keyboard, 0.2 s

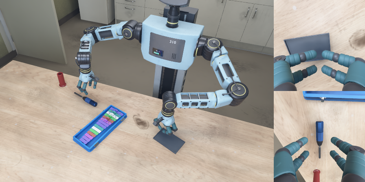R -266 863 972, -3 100 2, -56 0 -83, 51, tips 19 -34 131, 19 34 131, -19 34 131, -19 -34 131. L 172 920 718, 0 100 0, -65 0 76, 8, tips 19 12 109, 19 -12 109, -19 -12 109, -19 12 109. Base. Camera 987, 2 67 74, 100 -3 0

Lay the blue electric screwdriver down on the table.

R> r12
